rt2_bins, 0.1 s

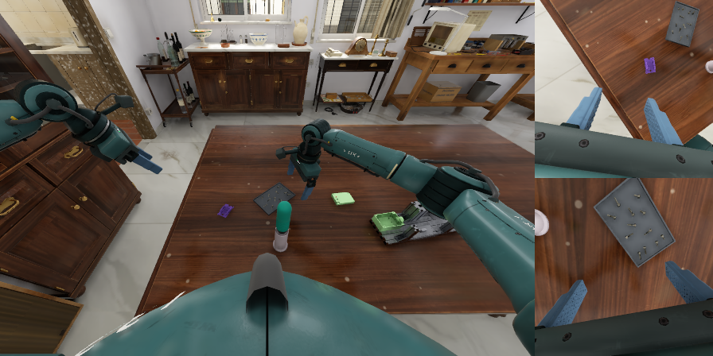R 541 -105 110, 3 12 -99, 95 31 6, 110. L 480 314 258, 29 -29 -91, -71 -70 -1, 60. Base. Head 0 45. Camera 111 0 570, 71 0 -71, 0 -100 0

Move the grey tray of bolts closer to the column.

0 132 140 119 123 130 144 0 128 128 128 128 128 128 116 128 128 128 128 128
